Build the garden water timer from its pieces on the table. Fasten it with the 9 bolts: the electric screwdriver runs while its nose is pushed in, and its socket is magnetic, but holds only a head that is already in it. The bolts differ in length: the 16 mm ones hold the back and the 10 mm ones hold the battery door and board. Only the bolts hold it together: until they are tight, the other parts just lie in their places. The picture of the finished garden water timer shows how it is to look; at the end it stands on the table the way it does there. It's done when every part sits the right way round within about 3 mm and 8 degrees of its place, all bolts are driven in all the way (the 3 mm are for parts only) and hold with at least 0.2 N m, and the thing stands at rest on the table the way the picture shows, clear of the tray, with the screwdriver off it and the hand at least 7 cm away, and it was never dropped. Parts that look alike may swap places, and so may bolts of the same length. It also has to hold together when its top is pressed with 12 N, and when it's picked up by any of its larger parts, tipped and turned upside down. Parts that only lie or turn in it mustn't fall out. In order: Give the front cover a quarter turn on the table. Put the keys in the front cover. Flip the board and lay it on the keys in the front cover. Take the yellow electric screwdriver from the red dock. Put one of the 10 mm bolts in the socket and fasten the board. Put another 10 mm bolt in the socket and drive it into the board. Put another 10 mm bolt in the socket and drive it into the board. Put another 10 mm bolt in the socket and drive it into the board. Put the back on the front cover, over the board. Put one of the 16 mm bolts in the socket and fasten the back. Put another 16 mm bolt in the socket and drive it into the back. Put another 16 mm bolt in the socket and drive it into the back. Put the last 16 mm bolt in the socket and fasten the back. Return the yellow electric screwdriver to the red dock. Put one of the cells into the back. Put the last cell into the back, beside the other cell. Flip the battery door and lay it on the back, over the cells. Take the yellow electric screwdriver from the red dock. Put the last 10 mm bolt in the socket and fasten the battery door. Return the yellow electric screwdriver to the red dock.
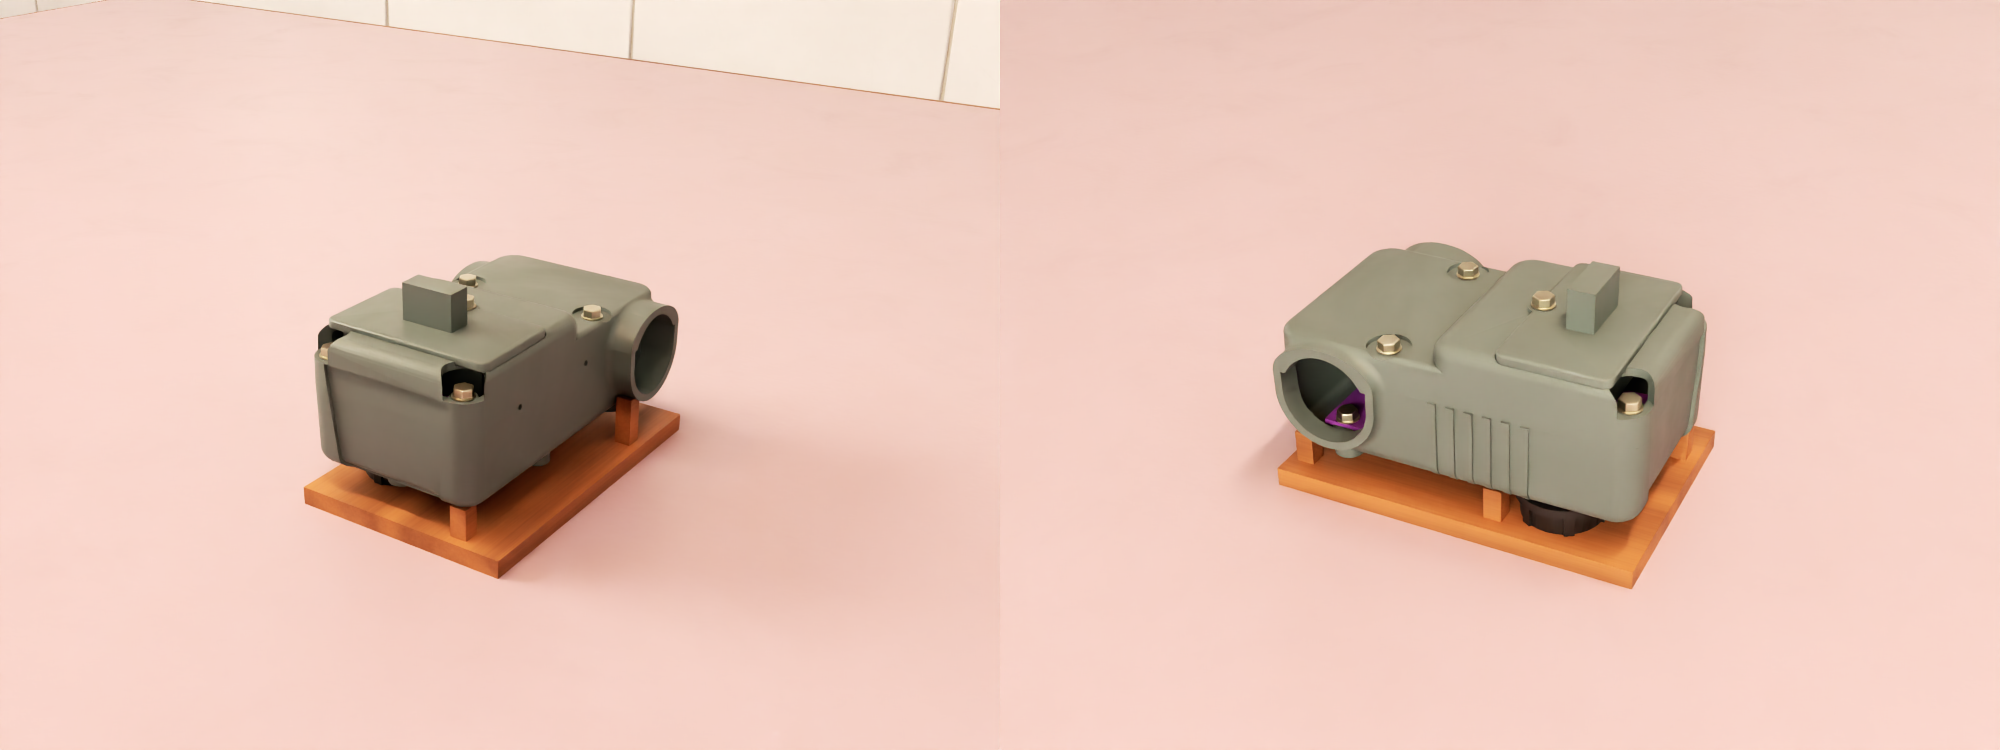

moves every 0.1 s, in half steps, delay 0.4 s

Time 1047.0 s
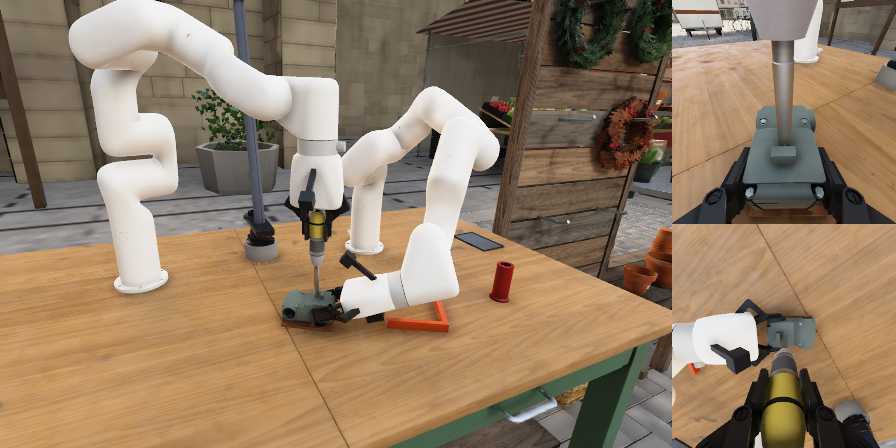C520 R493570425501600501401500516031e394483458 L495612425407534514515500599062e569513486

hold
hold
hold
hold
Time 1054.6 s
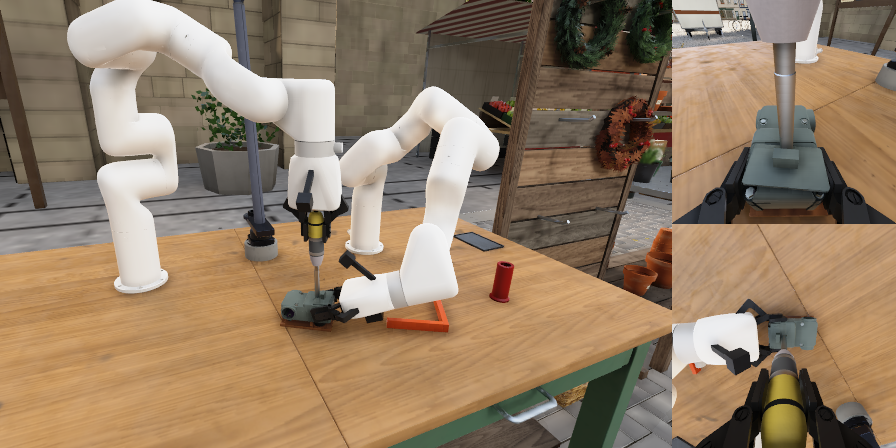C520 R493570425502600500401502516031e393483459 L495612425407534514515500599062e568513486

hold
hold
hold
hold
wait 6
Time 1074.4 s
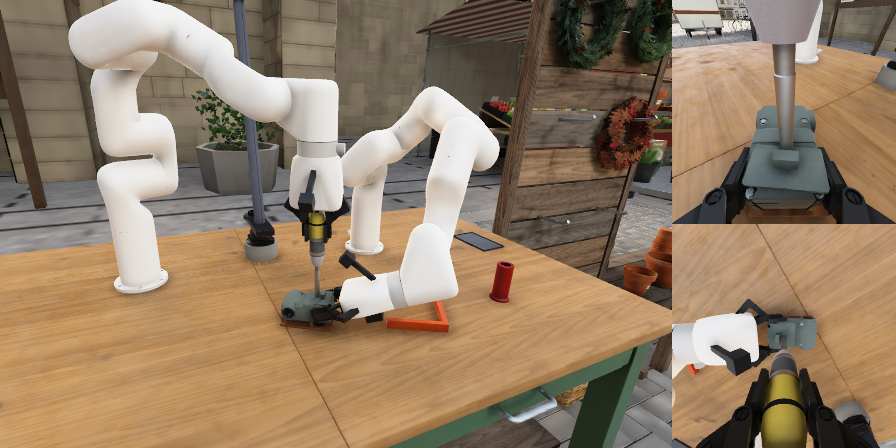C520 R493570425501600501401501516031e394483458 L495612425407534514515500599062e568513486

hold
hold
hold
hold
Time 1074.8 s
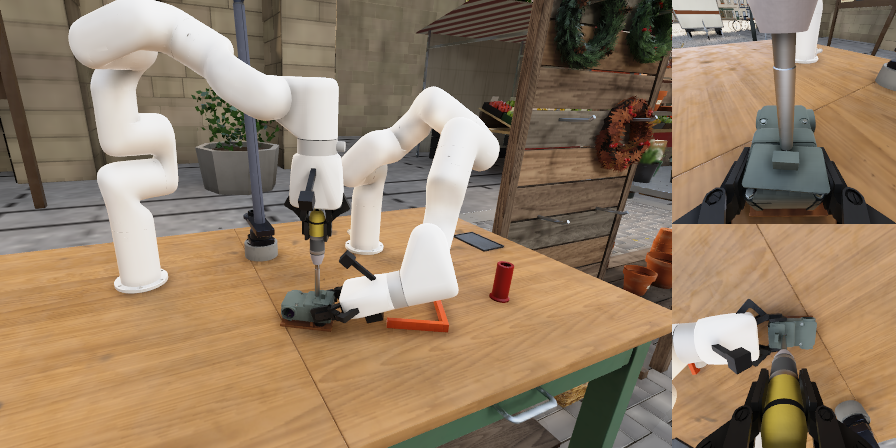C520 R493569425501600501401501516031e394483458 L495612425407534514515500599062e568513486

hold
hold
hold
hold
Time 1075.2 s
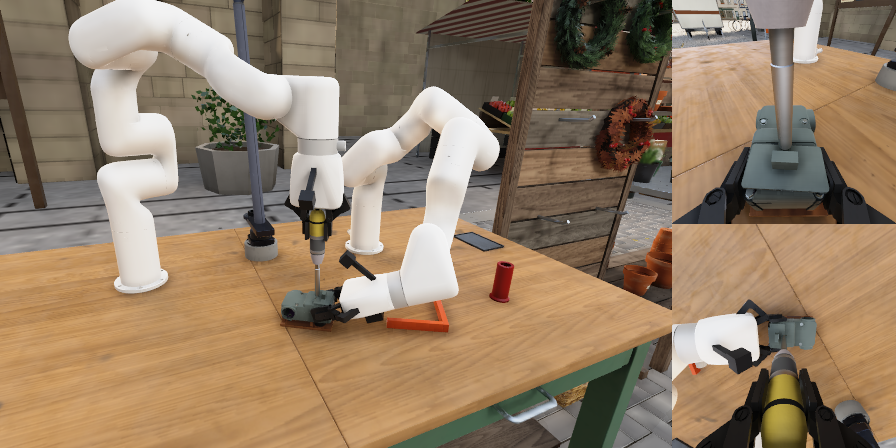C520 R493569424500600501401500516031e394483458 L495612425407534514515500599062e569513486

hold
hold
hold
hold
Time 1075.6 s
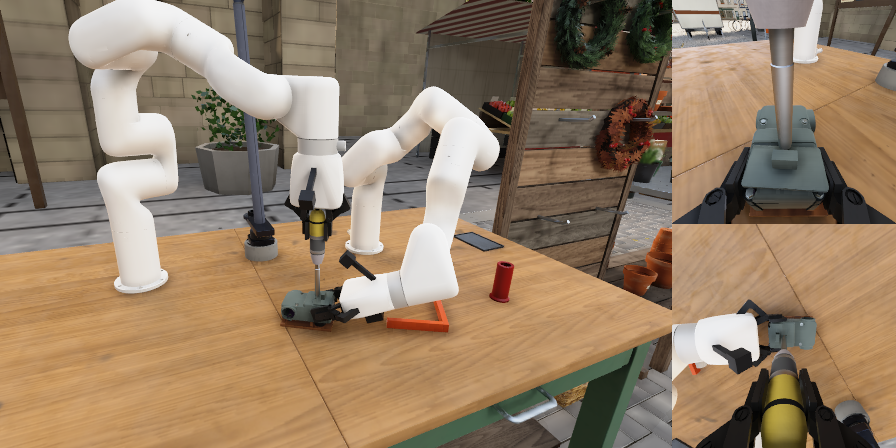C520 R493569425500600500401500516031e394483458 L495612425407534514515500599062e569513486

hold
hold
hold
hold
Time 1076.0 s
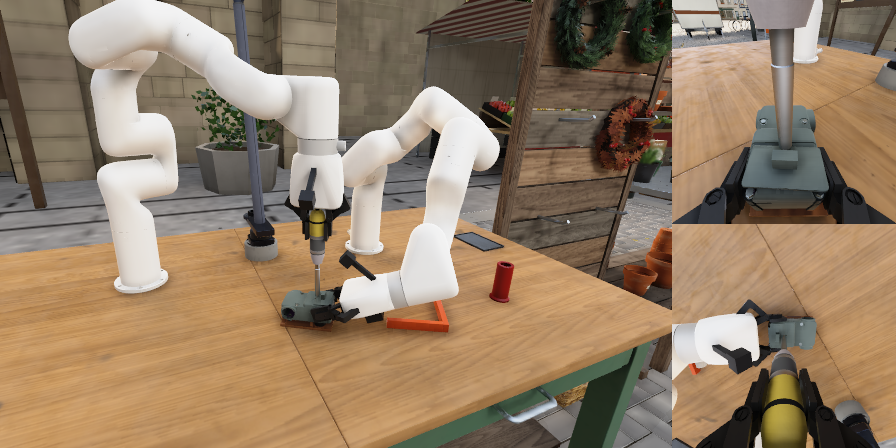C520 R493569425501600501401501516031e394483458 L495612425407534514515500599062e569513486

hold
hold
hold
hold
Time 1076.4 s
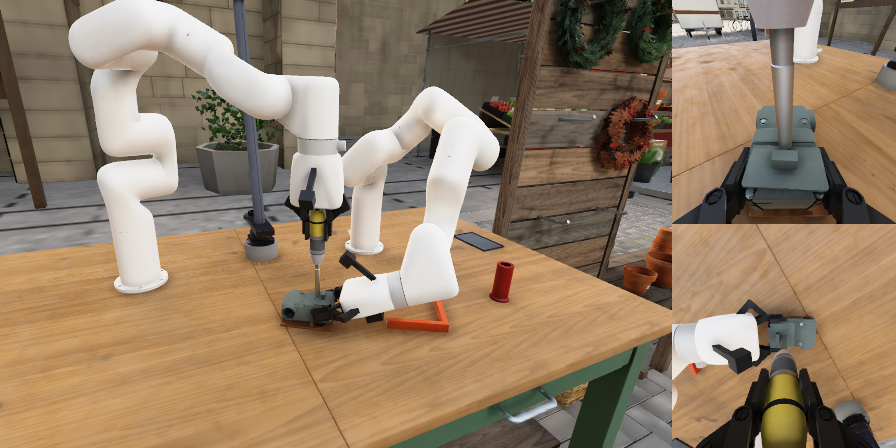C520 R493569425501600500401500516031e394483458 L495612425407534514515500599062e569513486

hold
hold
hold
hold
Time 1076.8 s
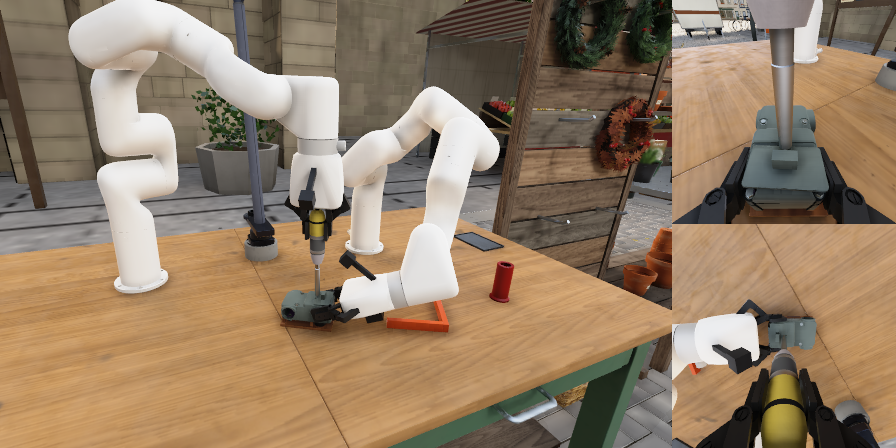C520 R493569425501600500401500516031e394483458 L495612425407534514515500599062e569513486

hold
hold
hold
hold
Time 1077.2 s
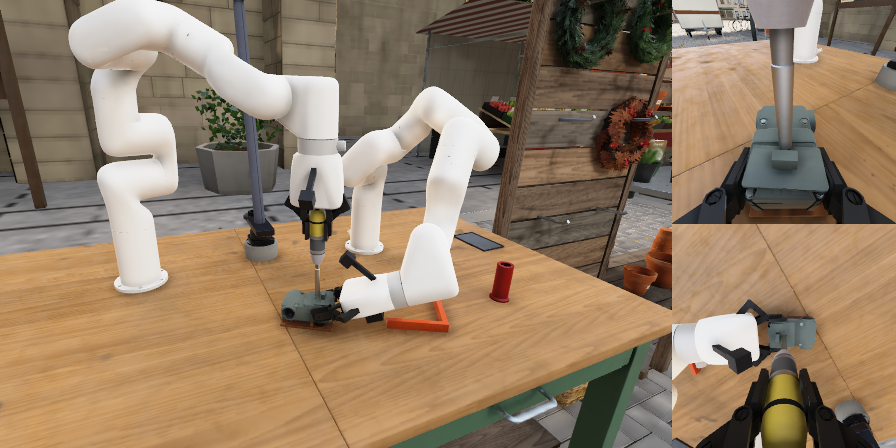C520 R493569425501600501401501516031e394483458 L495612425407534514515500599062e569513486

hold
hold
hold
hold
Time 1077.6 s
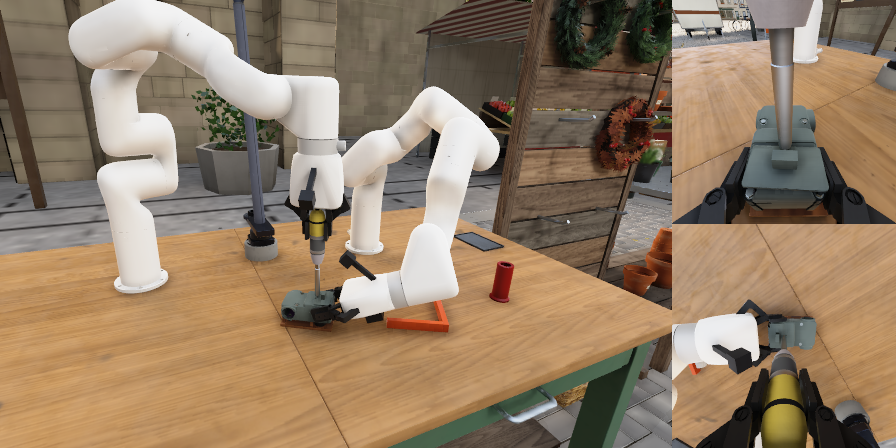C520 R493569425501600500401500516031e394483458 L495612425407534514515500599062e569513486

hold
hold
hold
hold
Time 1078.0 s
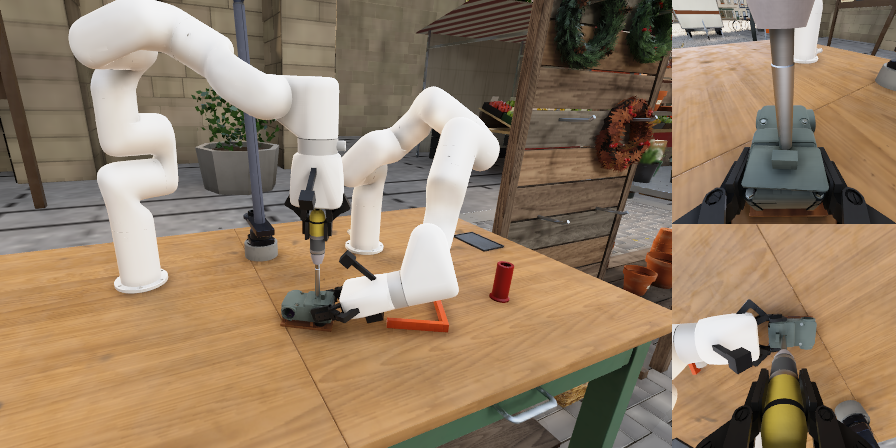C520 R493569425501600500401500516031e394483458 L495612425407534514515500599062e569513486

hold
hold
hold
hold
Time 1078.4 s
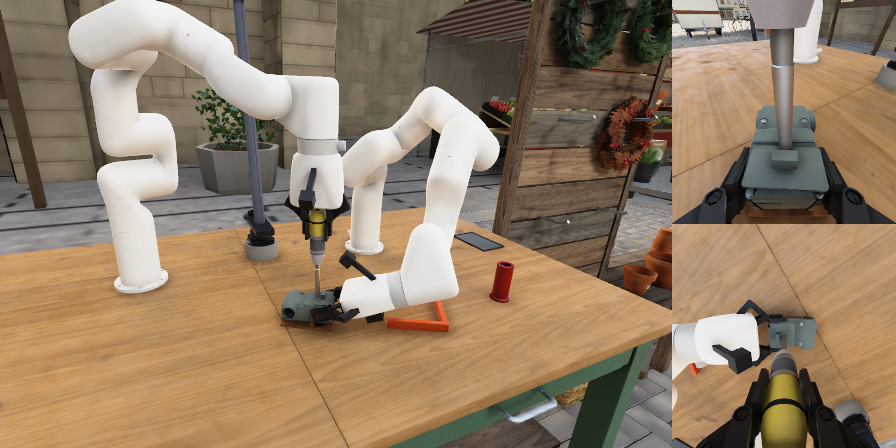C520 R493569425501600500401500516031e394483458 L495612425407534514515500599062e569513486

hold
hold
hold
hold
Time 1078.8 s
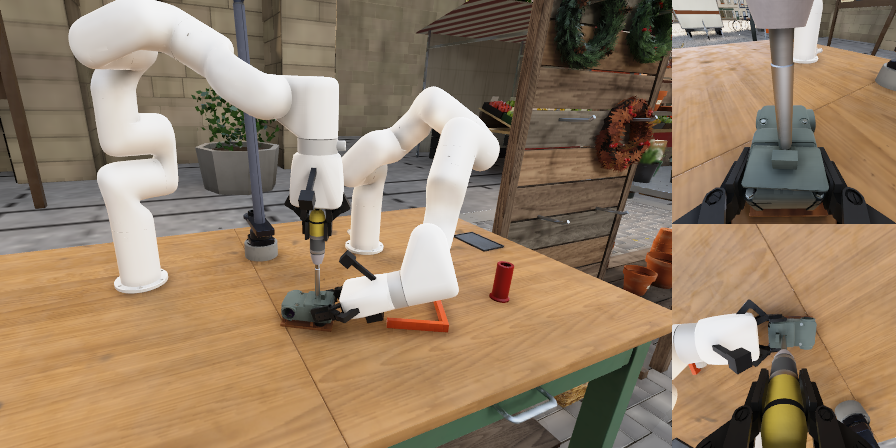C520 R493569425501600500401501516031e394483458 L495612425407534514515500599062e569513486

hold
hold
hold
hold
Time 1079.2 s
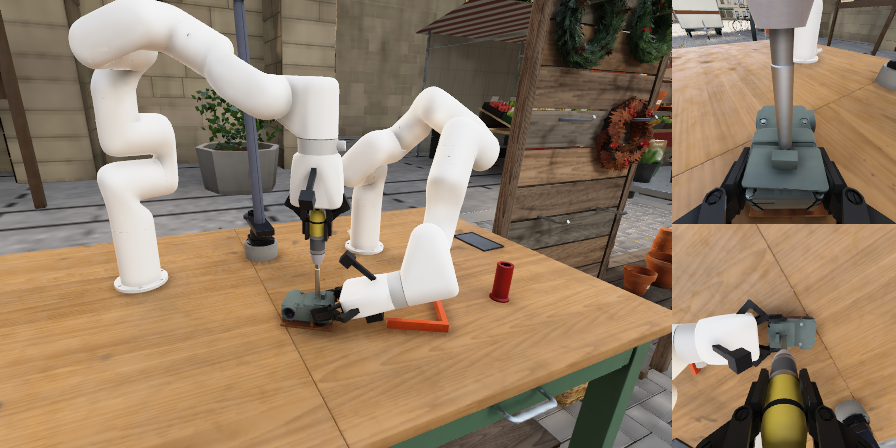C520 R493569425501600500401501516031e394483458 L495612425407534514515500599062e569513486

hold
hold
hold
hold
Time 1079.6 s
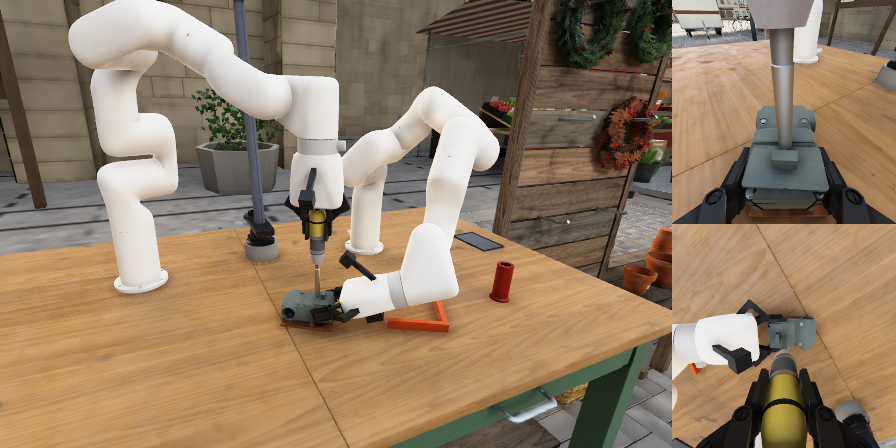C520 R493569425501600500401501516031e394483458 L495612425407534514515500599062e569513486

hold
hold
hold
hold
